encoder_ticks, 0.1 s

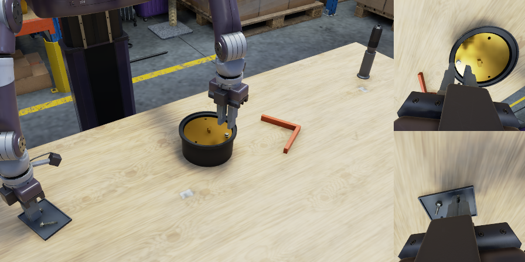R joints 27 93 7 52 0 27 44, 476 -400 776, -1 0 -100, -95 -32 1, 5. L joints -6 75 2 75 0 28 -62, 536 135 889, 1 0 -100, -93 -37 -1, 21. Torso joints 870. Base. Camera 1209 -379 1517, -67 41 -62, 53 85 0
2358,3101,2131,2644,2048,2359,2554,5,1975,2903,2067,2899,2050,2368,1345,21,870,0,0,2048

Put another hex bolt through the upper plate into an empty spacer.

2355,3071,2143,2673,2048,2348,2558,0,1978,2887,2074,2919,2093,2354,1331,21,870,0,0,2048
